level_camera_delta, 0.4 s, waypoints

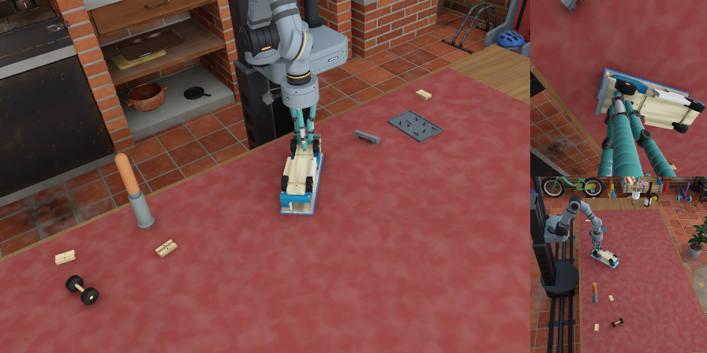R 10 825 1160, 0 100 0, 75 0 -66, 20. Base. Camera 906, -8 63 77, 99 13 0

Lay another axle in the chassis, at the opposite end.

R499482500500500500501
